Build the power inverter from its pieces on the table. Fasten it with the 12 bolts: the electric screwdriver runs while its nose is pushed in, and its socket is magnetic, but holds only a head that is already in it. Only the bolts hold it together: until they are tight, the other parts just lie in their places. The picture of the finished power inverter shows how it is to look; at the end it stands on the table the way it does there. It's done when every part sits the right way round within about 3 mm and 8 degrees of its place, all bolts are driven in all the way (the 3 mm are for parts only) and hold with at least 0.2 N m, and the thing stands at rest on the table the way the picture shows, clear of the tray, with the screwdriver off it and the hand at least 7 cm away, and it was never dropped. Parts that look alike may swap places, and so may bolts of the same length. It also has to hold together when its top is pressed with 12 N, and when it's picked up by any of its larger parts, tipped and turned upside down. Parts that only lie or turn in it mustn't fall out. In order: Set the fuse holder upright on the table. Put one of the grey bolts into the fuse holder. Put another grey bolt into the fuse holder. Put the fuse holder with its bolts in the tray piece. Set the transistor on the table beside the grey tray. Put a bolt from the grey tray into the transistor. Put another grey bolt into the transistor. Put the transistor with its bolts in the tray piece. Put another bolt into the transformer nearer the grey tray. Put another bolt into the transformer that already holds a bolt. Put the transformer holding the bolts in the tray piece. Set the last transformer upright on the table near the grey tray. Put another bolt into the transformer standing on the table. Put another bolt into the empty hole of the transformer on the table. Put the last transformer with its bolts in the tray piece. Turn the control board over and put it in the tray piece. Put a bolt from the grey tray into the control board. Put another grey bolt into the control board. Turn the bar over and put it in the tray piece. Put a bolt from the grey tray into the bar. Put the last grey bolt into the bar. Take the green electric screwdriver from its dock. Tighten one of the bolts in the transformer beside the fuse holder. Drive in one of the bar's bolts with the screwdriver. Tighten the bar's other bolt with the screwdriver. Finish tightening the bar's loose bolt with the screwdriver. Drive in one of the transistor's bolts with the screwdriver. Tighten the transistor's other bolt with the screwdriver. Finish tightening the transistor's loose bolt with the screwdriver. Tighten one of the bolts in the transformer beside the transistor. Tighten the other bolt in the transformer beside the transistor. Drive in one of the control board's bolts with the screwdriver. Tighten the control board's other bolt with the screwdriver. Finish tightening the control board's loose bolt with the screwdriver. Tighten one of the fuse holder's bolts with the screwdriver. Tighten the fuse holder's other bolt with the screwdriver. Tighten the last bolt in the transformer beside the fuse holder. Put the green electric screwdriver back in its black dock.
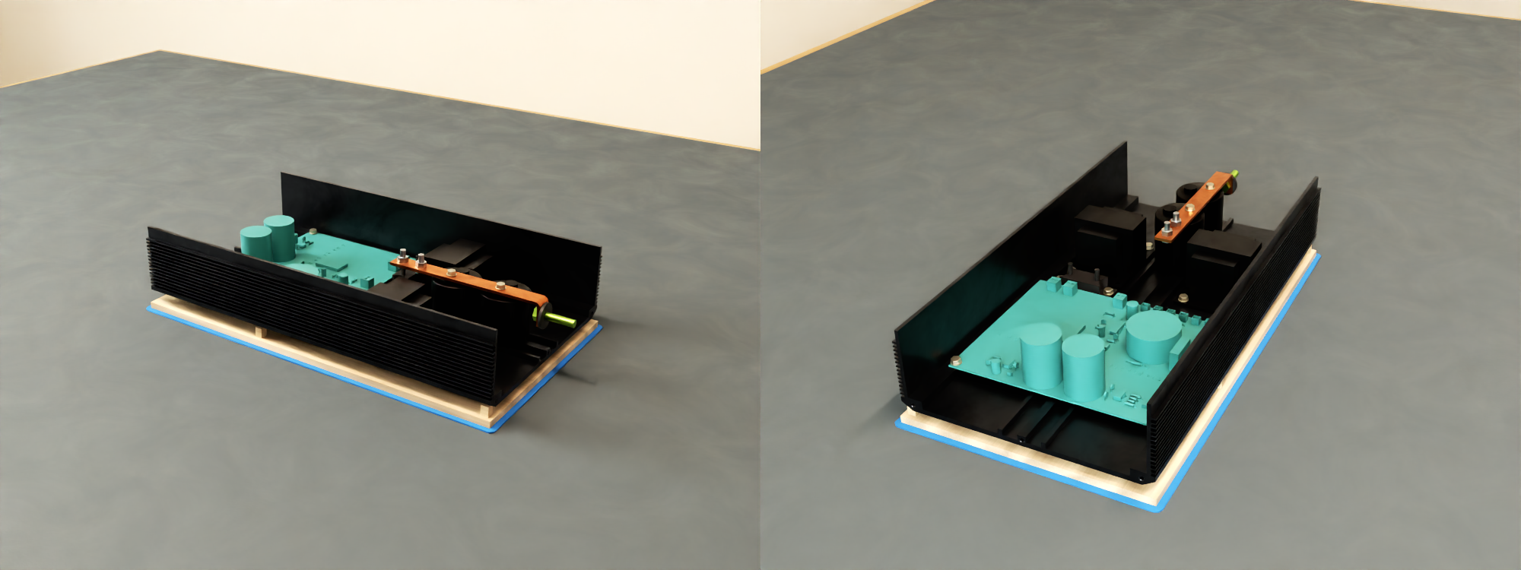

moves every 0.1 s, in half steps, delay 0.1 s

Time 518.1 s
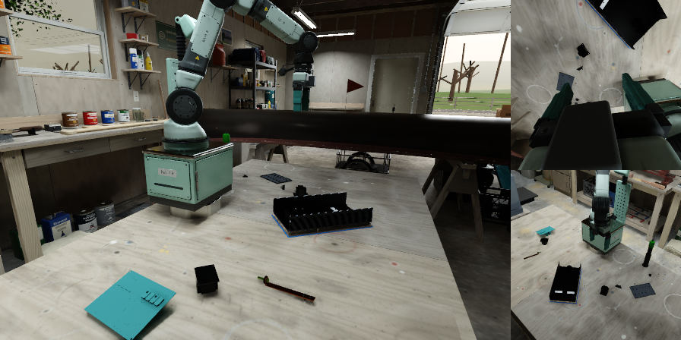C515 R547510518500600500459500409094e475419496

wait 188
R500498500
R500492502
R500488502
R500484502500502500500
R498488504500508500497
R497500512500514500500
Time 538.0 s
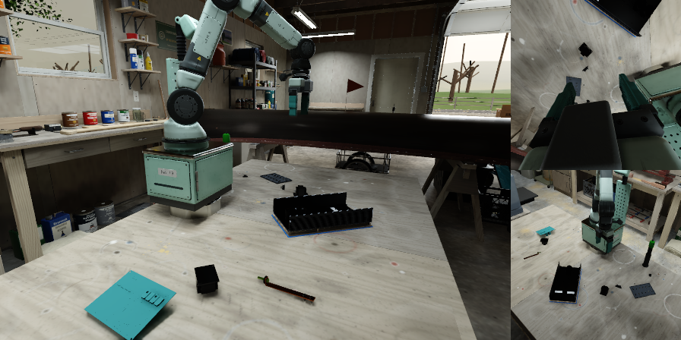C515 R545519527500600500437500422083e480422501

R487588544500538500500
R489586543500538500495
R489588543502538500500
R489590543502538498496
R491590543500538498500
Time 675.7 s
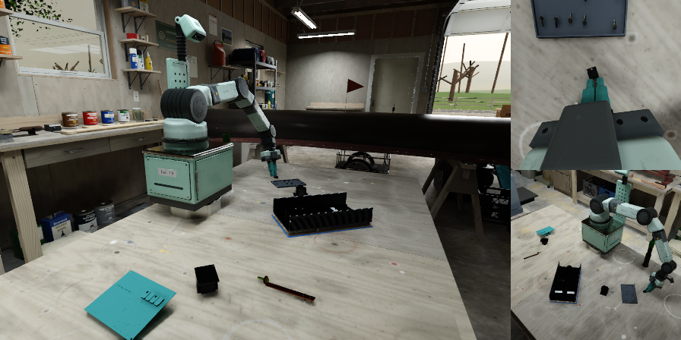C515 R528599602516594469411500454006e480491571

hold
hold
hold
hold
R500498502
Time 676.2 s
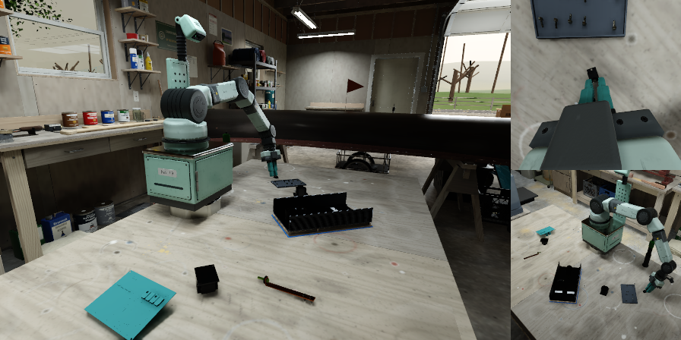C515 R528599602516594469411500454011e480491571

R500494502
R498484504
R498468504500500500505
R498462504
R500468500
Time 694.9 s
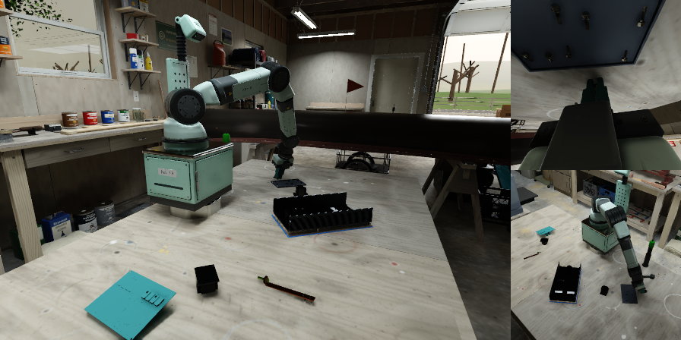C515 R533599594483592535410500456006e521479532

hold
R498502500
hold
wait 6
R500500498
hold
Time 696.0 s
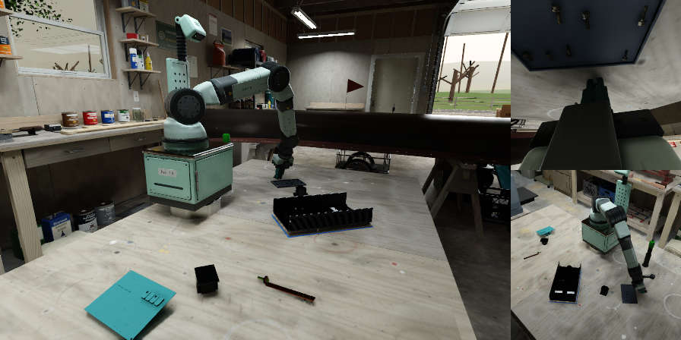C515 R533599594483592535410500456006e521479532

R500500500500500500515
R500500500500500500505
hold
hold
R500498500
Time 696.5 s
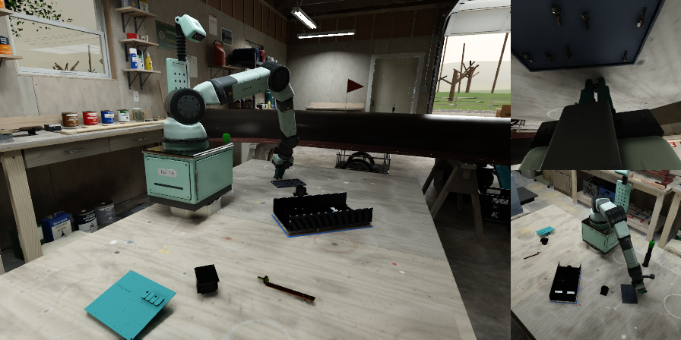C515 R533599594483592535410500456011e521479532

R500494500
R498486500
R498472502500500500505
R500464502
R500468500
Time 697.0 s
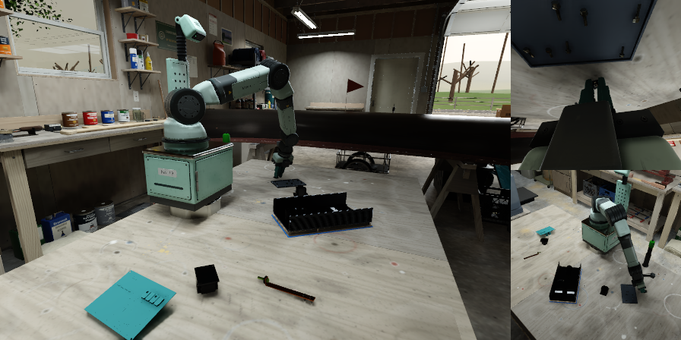C515 R533596594483592535410500456011e520476531

R500478500
R500488500
hold
R500500500
hold
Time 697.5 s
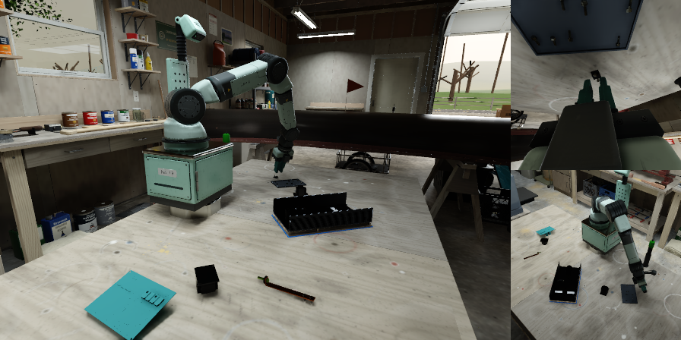C515 R533591594483592535410500456016e518472531

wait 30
R500496502498500498500
R500494504496498496503
R498490504489494493500
R497488506483492490504
R493488511476488484500
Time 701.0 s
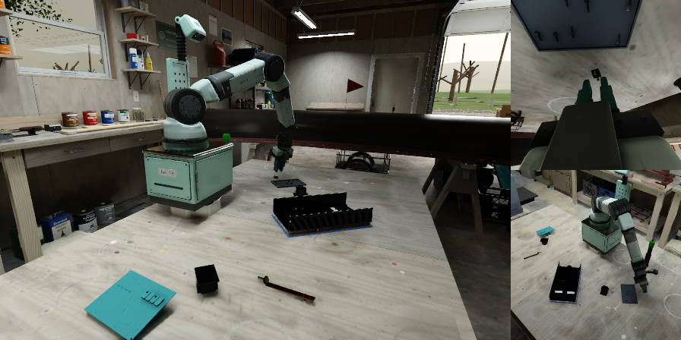C515 R532589595486595528412501453023e512469537

R493490513472486483503
R493494513472486483500
R493500511474488485500
R493506507479490488500
R496508504485494492500
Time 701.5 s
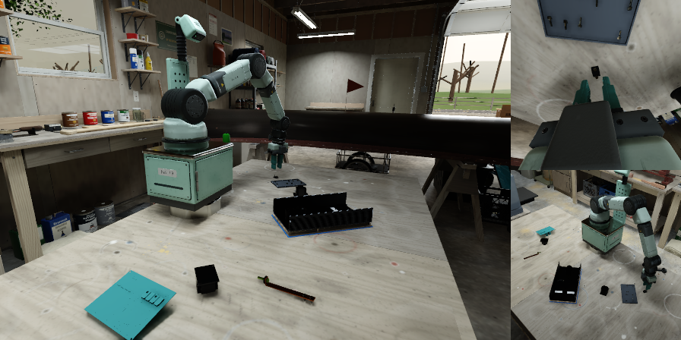C515 R531588598498600504418500443026e496469554

R498510502
R500508500498500498504
hold
R500500502500498500497
hold
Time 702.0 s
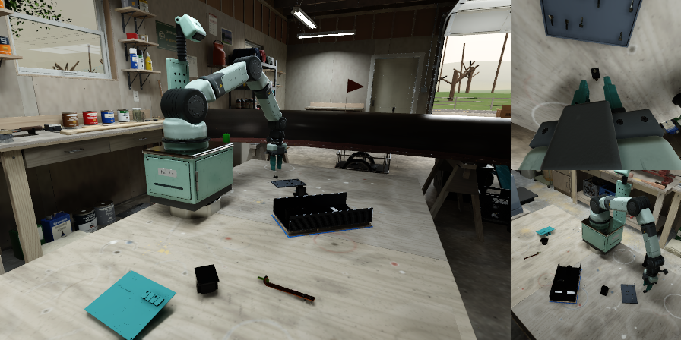C515 R531589598500600500419500441030e494471556

R500500500500500500500
hold
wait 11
R500502500
R500508500
R500516500
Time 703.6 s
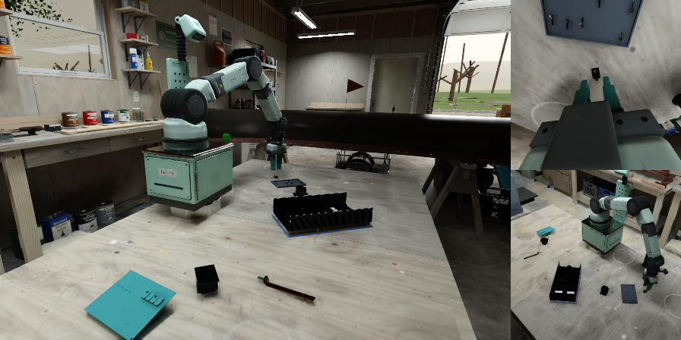C515 R531590598500600500419500441027e495471557

R500526498
R500534498
R500536498
R500532498
R500518498
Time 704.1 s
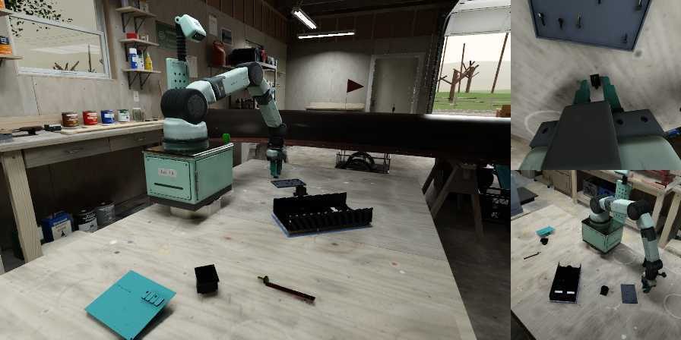C515 R531598598500600500419500441027e496477558

R500510498
hold
hold
R500500502500500500473
hold
R500500500
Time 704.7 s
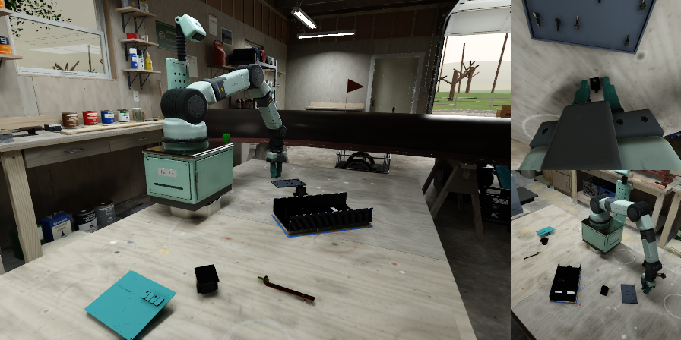C515 R531599598500600500419500441027e496478558

hold
hold
hold
hold
hold
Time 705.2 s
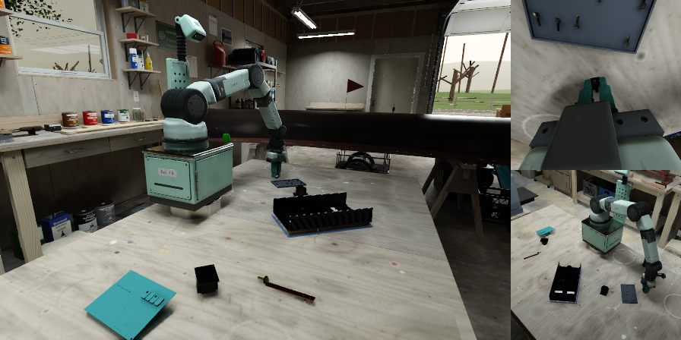C515 R531599598500600500419500441016e496478558

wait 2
R500498500
R500494500
R502486500
R502476496
R501468492
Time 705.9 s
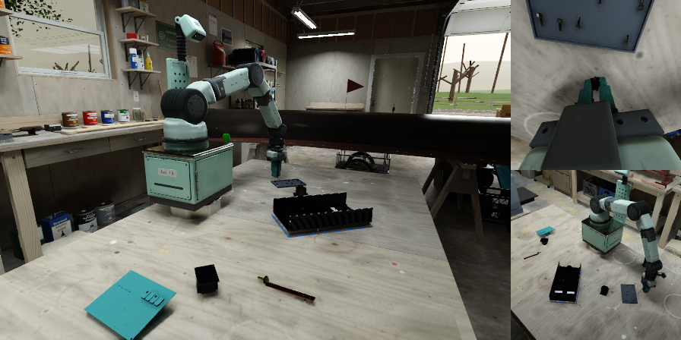C515 R531596598500600500419500441016e496476558

R503466490
R503466490
R501474492
R500484496
R500494498
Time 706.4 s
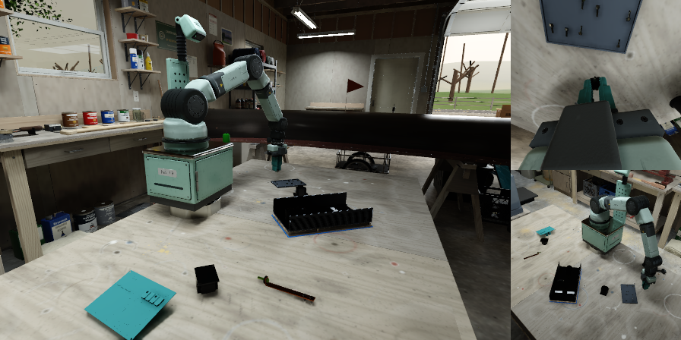C515 R531589595500600500419500441016e495469555

hold
R500500500
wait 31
R500494500
R500484500
R504474496500498500500
R511466487500494500500
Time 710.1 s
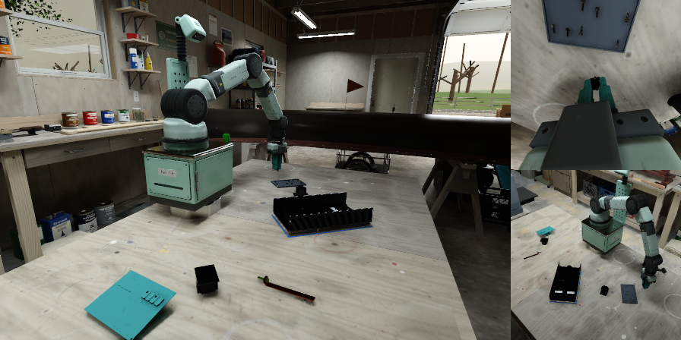C515 R531586595500600500419500441016e494466554

R519462474498486500500
R526464459498476500500
R536472442498466500500
R546484427496458498500
R549494414496452498500
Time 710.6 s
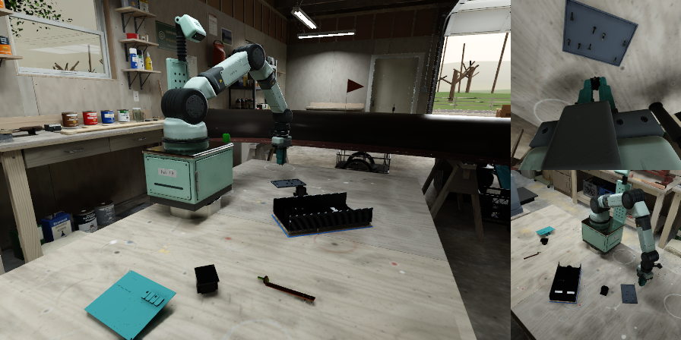C515 R538578584501600499434500425016e500459544

R544496409496450500500
R540498405496448502500
R536496406496446502500
R530498404496446502500
R525502401496446502500
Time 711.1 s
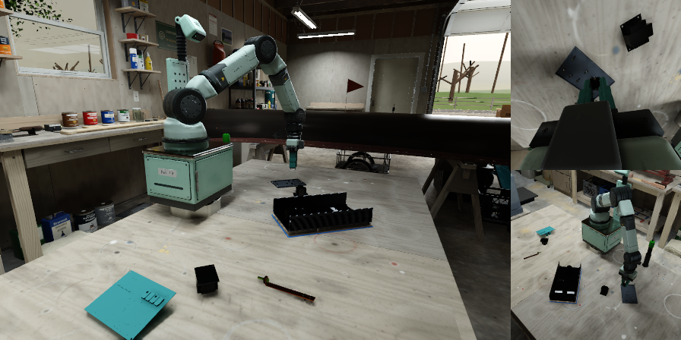C515 R550577559502600496478497403016e510454527

R522504403496446502500
R518500408496446502500
R512498406498446502500e522488421
R506498411498446504500
R502498411498446504500
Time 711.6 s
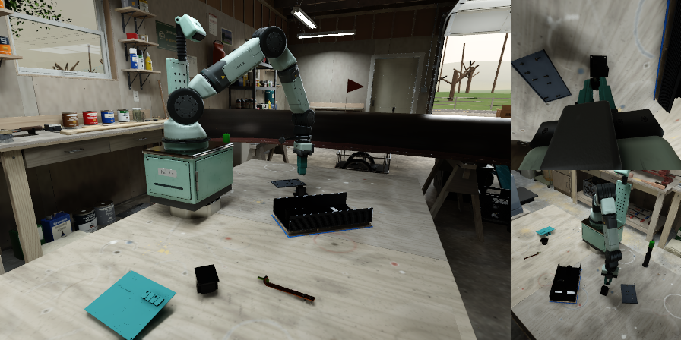C515 R554577532502600495529494404016e516451507

R497498414498446504500
R491500413500446504500
R487500417500446504500
R483502421500446504500
R480502426500446504500
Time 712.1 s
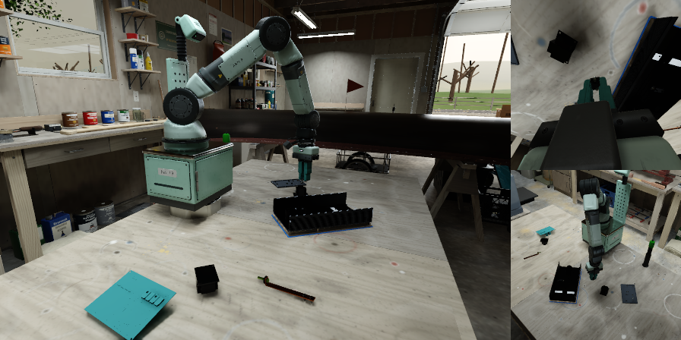C515 R552577509501600495573496431016e516448487

R478500428500446504500
R477498432502446504500
R473496433502446502500
R469494435502446502500
R467494437502446502500
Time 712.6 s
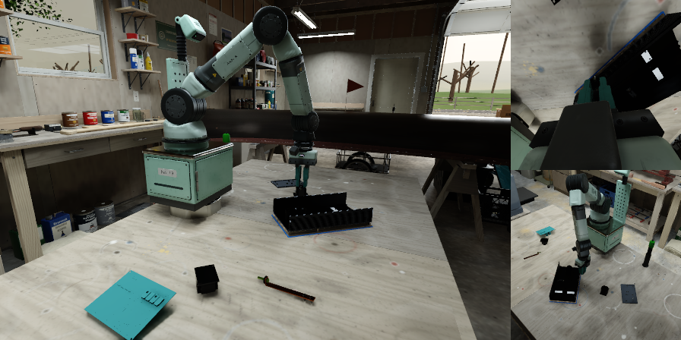C515 R545576490500600497597499477016e512445469

R468494445502448502500
R471504453502454502500
R474518461502462502500
R481534472502472500500
R486544483502482500500
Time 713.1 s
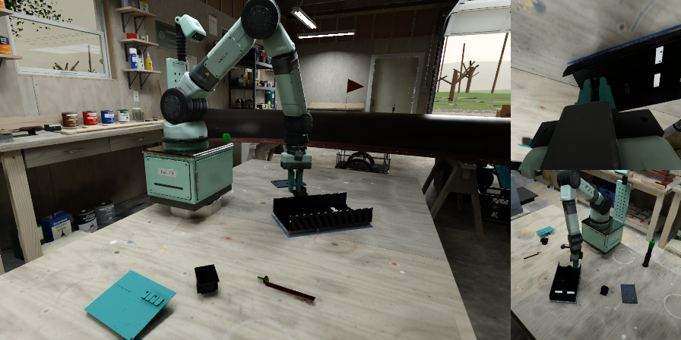C515 R537578477500600499598500519016e508447458

R491546491500490500500
R496542496500496500500
R498534498
R500522500
R500512502
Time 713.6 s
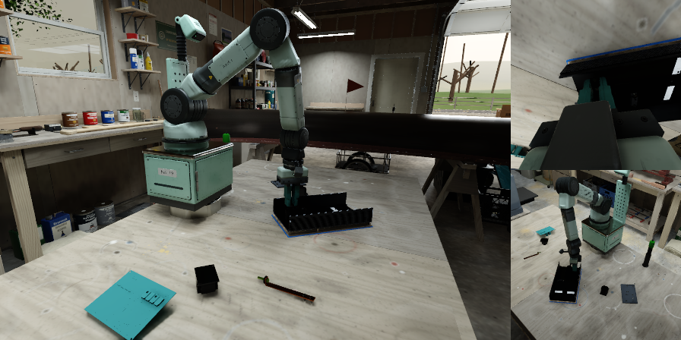C515 R536589475500600500597500526016e514453460

hold
hold
hold
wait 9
R502502500
R502506500
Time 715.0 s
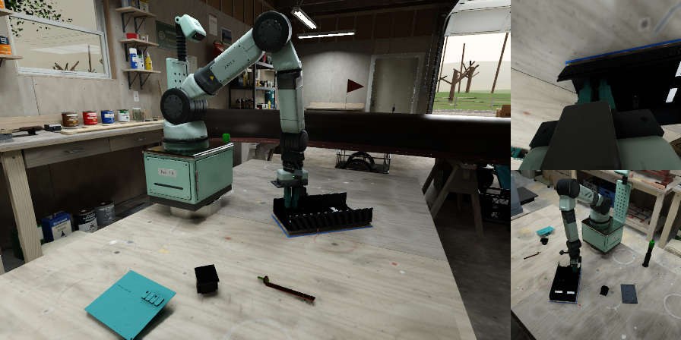C515 R536590475500600500597500526016e516454461

R502508502
R502506502
R500508500
R500508500
R500508500
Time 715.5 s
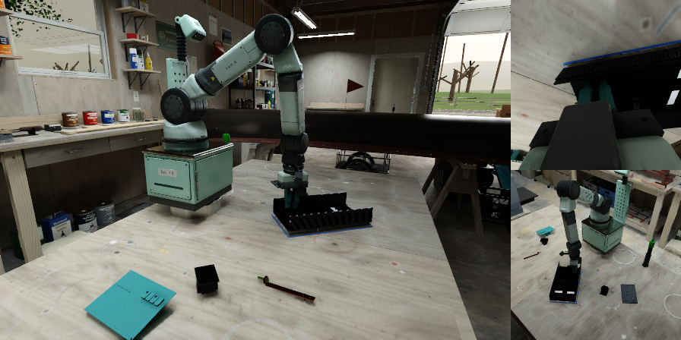C515 R536592475500600500597500526016e517455463

R498508500
R498510500
R500510500
R502510500
R500508500
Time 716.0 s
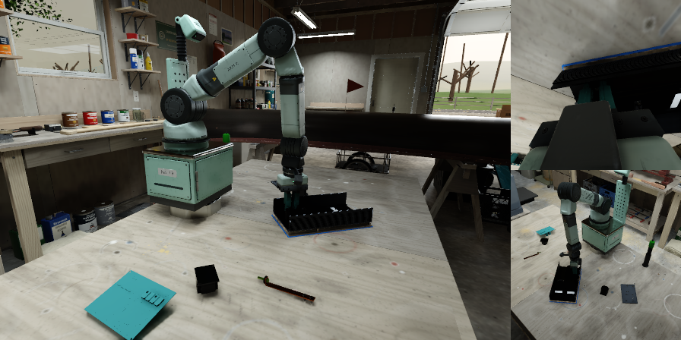C515 R536595475500600500597500526016e519457465

R500506500
R500506500
hold
R500500500
hold
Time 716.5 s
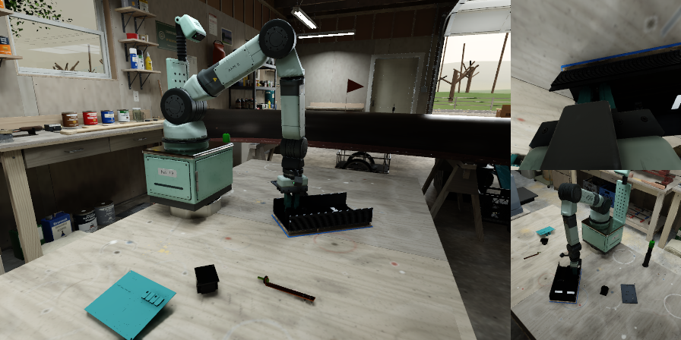C515 R536596475500600500597500526016e520458465

hold
hold
hold
hold
R500500500500500500514
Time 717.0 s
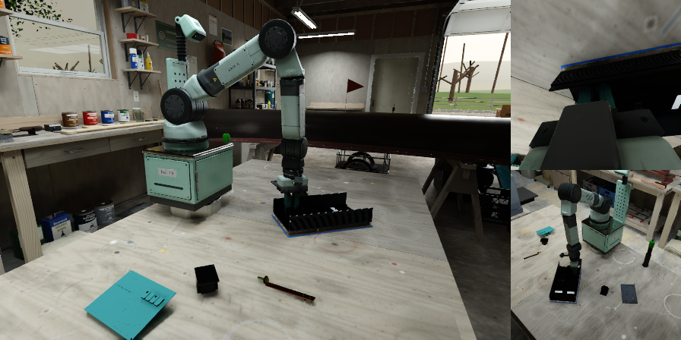C515 R536596475500600500597500526016e520458465

R500500500500500500508
hold
hold
hold
hold
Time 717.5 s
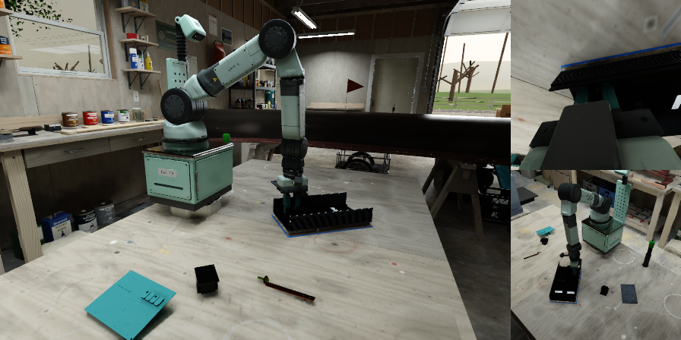C515 R536596475500600500597500526024e520458465

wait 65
R500498500
R500492500
R498486500
R498474498
R500462498
R502450500
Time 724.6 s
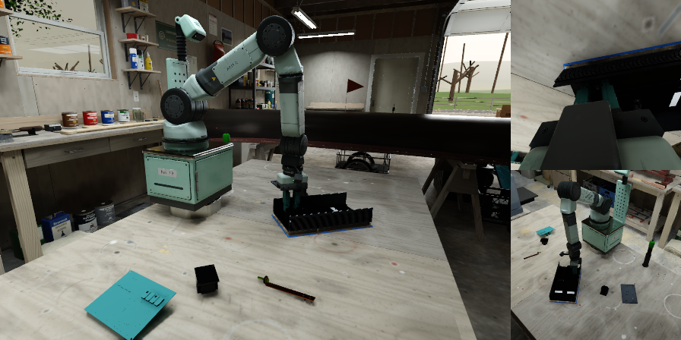C515 R536591475500600500597500526024e516453462

R502444504500500500506
R503440512500502500500
R508436521500504500509
R512440537500508500500
R516446555500512500511
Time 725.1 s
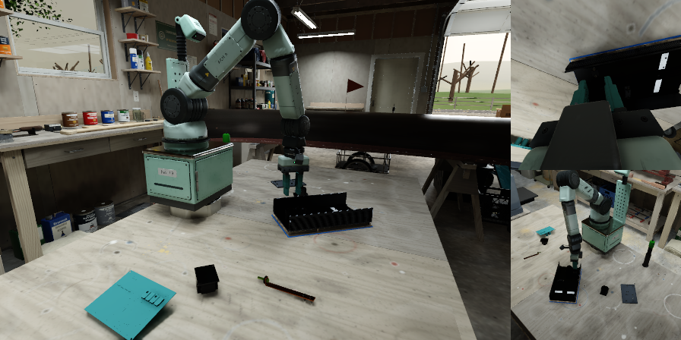C515 R537575479500600500597500524033e505443459

R522458574500516502500
R530468587502518502512
R533480597502520500500
R533490599500522500511
R533502605500522500500
